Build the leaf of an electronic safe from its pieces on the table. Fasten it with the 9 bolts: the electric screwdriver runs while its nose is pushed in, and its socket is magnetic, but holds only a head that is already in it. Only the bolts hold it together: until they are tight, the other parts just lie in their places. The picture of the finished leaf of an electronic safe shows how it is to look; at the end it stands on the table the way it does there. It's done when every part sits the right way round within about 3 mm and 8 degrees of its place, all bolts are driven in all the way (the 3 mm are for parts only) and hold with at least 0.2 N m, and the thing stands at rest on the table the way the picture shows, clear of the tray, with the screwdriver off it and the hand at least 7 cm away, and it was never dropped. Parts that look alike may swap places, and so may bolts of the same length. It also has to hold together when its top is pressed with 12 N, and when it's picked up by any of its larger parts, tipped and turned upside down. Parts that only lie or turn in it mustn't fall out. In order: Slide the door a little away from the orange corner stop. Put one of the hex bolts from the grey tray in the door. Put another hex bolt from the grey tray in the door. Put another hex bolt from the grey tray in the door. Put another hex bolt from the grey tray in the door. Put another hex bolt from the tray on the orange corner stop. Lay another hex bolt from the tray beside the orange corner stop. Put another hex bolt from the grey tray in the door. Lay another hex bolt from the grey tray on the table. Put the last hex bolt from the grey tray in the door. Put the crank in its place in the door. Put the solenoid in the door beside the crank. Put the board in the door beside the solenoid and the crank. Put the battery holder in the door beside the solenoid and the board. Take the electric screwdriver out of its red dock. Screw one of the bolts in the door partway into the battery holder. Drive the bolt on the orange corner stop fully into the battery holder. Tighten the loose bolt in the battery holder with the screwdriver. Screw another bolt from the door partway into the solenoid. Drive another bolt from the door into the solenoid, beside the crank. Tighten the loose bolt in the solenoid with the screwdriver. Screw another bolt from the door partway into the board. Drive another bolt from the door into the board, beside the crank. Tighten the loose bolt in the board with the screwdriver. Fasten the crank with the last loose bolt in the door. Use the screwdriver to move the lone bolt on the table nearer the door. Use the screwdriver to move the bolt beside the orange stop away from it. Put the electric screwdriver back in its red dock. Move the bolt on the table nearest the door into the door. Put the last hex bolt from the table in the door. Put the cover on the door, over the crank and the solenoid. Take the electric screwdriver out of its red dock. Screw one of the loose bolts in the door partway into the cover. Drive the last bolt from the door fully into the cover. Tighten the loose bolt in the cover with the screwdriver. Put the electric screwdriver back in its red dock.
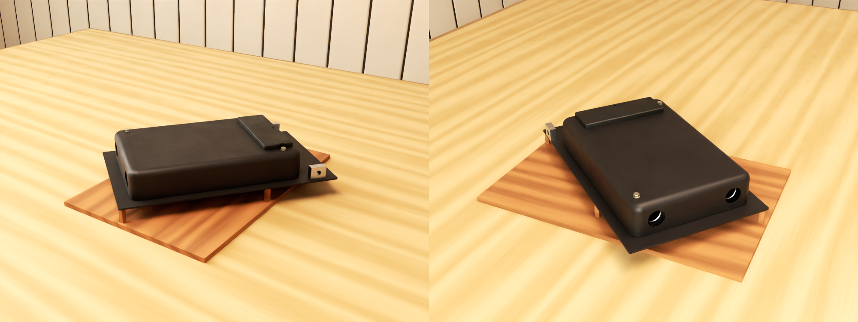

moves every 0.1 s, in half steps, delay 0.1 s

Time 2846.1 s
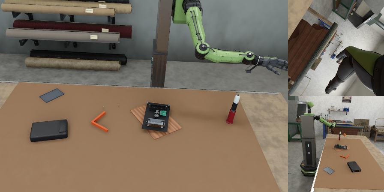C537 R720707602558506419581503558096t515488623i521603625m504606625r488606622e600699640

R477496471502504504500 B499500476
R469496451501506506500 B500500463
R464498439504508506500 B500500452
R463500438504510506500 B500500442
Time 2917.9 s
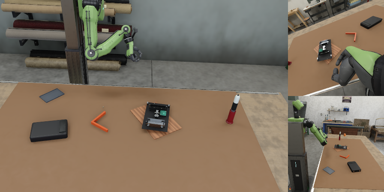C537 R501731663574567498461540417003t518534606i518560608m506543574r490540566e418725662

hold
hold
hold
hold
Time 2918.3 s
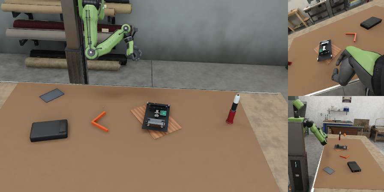C537 R501730663574568498461539417003t518534606i518560608m506543574r490540566e418724662

hold
R504506497498496500500
R516526486496490501500
R526552473491482505500
R527574459487472506500
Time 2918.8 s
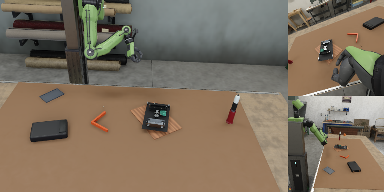C537 R504736660573569500466536413003t518534606i518560608m506543574r490540566e415723660

R522584450483466506500
R513586447483464506500
R504586448485464506500
R495586445485464506500
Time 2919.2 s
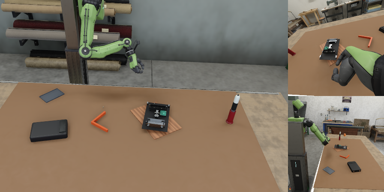C537 R508751651569572508484526405003t518534606i518560608m506543574r490540566e409720656

R485584442485464506500
R473582442485464506500
R463578443487462508500
R455572444487462508500
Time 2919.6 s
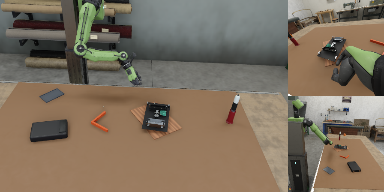C537 R504769640562576517509515402003t518534606i518560608m506543574r490540566e401714650

R447566443487462508500
R439560442489464507500
R431554443489464507500
R422546446491462507500
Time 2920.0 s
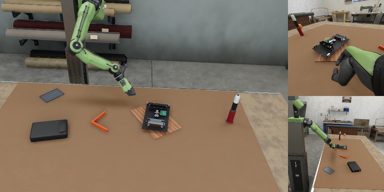C537 R490784628551582527537507407003t518534606i518560608m506543574r490540566e394705644

R416536449491462507500
R411524451493462507500
R407514450493462507500
R405504450493462507500
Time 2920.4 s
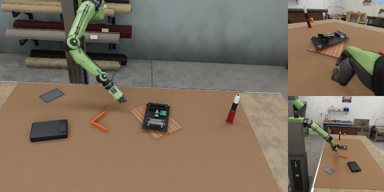C537 R474789619539586534558506419003t518534606i518560608m506543574r490540566e391698641

R403496452495462505500
R405486456497462506500
R406480460497464506500
R408472460497464506500
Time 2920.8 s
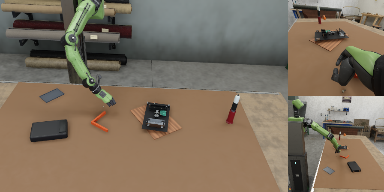C537 R454788609525588539578506437003t518534606i518560608m506543574r490540566e389691637

R416478465495470505500
R438504478490484503500
R463532493486496498500
R486542502486504498500
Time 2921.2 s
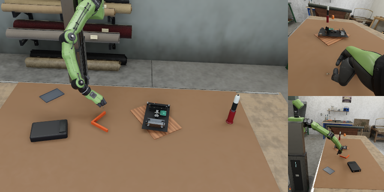C537 R438787603517591538587505450003t518534606i518560608m506543574r490540566e388687636

R496536503488506499500
R501520504
hold
hold
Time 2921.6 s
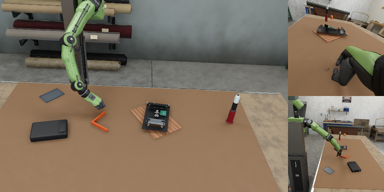C537 R437793603519593531586500448003t518534606i518560608m506543574r490540566e386694640

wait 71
R500502502500502500500
R505508509
R510512515498502500500
R514516520
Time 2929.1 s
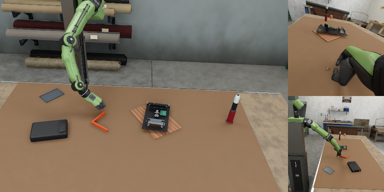C537 R438794605519593531585500447003t518534606i518560608m506543574r490540566e386694640

R515516522498502500500
R514516520498502498500
R510516513498504498500
R503514506498504500500
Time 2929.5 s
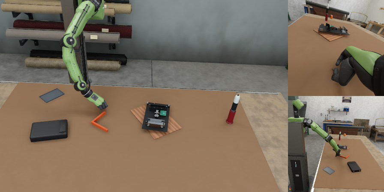C537 R441798609520593529584499446003t518534606i518560608m506543574r490540566e385697642

R500514504496504500500
R500512502498504500500
R500510500498506500500
R500506500
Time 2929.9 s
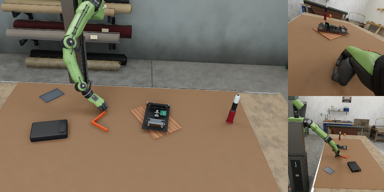C537 R441800609521594528583498444003t518534606i518560608m506543574r490540566e385699644

R500506500500504500500
hold
hold
hold
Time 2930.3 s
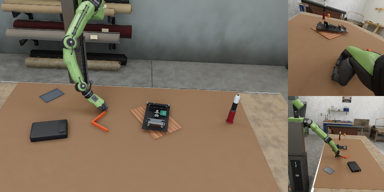C537 R441801609522594527581498442003t518534606i518560608m506543574r490540566e385700644

Rt499500501
hold
Rt500504501i501495500
hold
Ri501495500
R502500500i500495500
Rt499502500i500495500
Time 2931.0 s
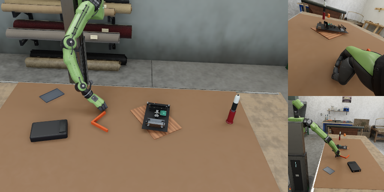C537 R441801609521594527581498442000t518536606i519555608m506543574r490540566e385700644

Rt499502500
R500502502t499499500i500499499
Rt500502499i501496498m500500499r500500499
Rt500505498i501494497m500500497r500500497
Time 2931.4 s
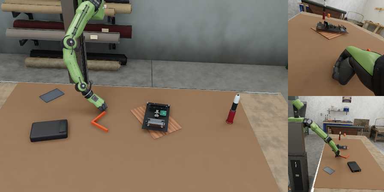C537 R441801609521594527581498442000t518538606i519551608m506543574r490540565e385700644

R500500500t500506498i501494497
Rm500500497r500500497
Rm500500497r500500497
Rm500500497
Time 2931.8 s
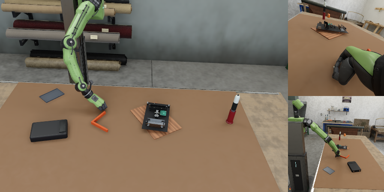C537 R441801609521594527581498442000t518538606i519551608m507543571r490540562e385700644

Rm500500497r500500497
Rm500500497
R500498500500500500500m500500497r500501497
R500492500502498500500m500500497
R500486500i501494496
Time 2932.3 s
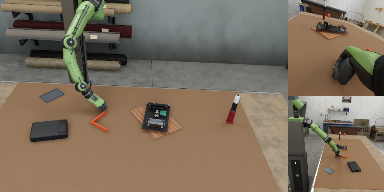C537 R441801609521594527581498442000t518538606i519551608m507543566r490541558e385700644

R500482498502498502500m500501498r500501499
R500478498504496502500t501505497
R502474498508494503500m500501499r500501499
R502466500511492505500m500501499r500501499
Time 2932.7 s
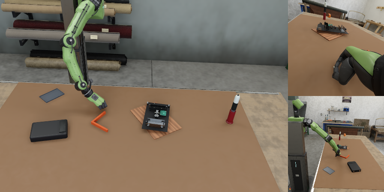C537 R441798609520594529582500443000t518538606i519551608m507544563r490542556e385696642

R502464502511492507500
R501474504
hold
hold
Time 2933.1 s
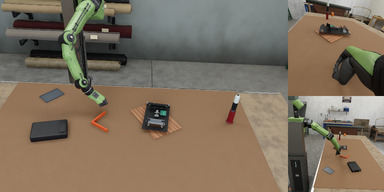C537 R441791609515592536585507447000t518538606i519551608m507545563r490543555e386688637

hold
hold
hold
hold
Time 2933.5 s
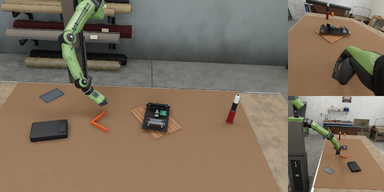C537 R441791609515592536585507447000t518538606i519551608m507545563r490543555e386688637

hold
hold
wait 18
R500490498504498500500
R500474496510494501500
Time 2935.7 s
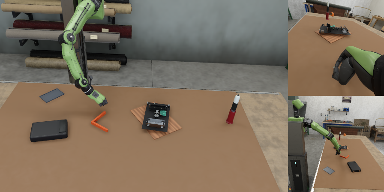C537 R441791609515592536585507447000t518538606i519551608m507545563r490543555e386688637

R501460492514490502500
R501450492518488502500
R502448496520488504500
R504448502519488506500
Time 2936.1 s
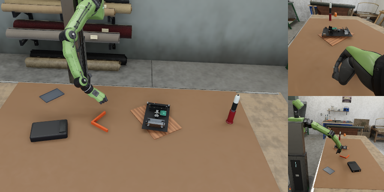C537 R441782608511588547588513455000t518538606i519551608m507545563r490543555e389683634

R503462504514492504500
R501482504508496501500
R500496502502498500500
R500500500
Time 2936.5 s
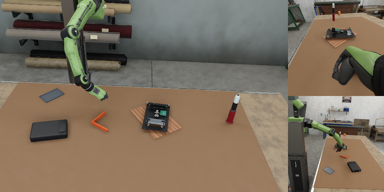C537 R441776609506584554590519460000t518538606i519551608m507545563r490543555e393677631

hold
hold
B502500500
B509500500
B519500500
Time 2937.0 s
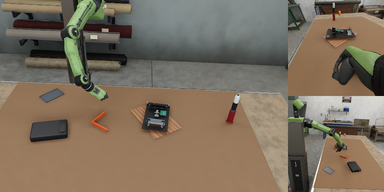C537 R442776609506584554590519461000t518538606i519551608m507545563r490543555e394677631

B528500500
B537500499
B545500499
R500500500 B553500499
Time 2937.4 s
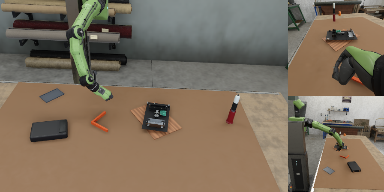C537 R452776609506584554590519461000t518538606i519551608m507545563r490543555e404677631

B559500499
B565500499
B569500499
B572500499
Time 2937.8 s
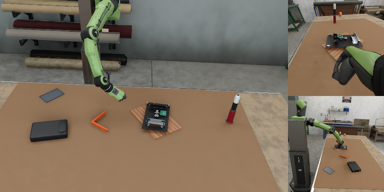C537 R475776609506584554590519460000t518538606i519551608m507545563r490543555e427677631

B573500499
B573500499
B572500499
B570500499
